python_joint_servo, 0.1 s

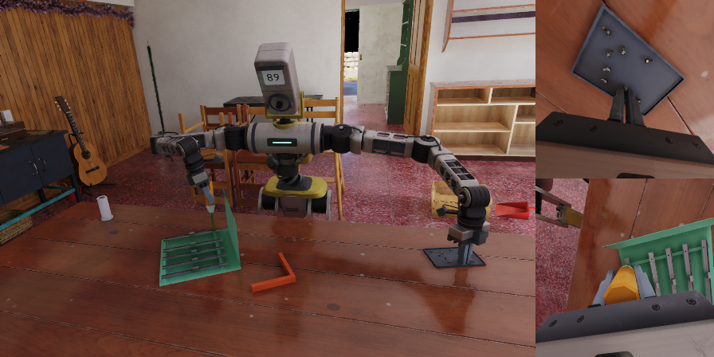R joints 89 70 -78 124 -70 92 117, 325 -225 907, -12 23 -96, 88 48 1, 33. L joints 61 83 -71 68 -90 79 -157, 369 609 775, 0 0 -100, -62 78 0, 5. Torso joints 306. Base. Camera 1347 304 1417, -89 -27 -37, -26 96 -6
right.servo_j([1.547, 1.220, -1.362, 2.167, -1.227, 1.610, 2.042])
right.gripper.move(0.033)
left.servo_j([1.058, 1.445, -1.243, 1.192, -1.568, 1.378, -2.738])
left.gripper.move(0.005)
torso.move(0.306)
base.move(0.000, 0.000, 0.000)

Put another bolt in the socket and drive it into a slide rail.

right.servo_j([1.549, 1.219, -1.360, 2.166, -1.224, 1.612, 2.044])
right.gripper.move(0.023)
left.servo_j([1.056, 1.444, -1.244, 1.189, -1.566, 1.376, -2.740])
left.gripper.move(0.008)
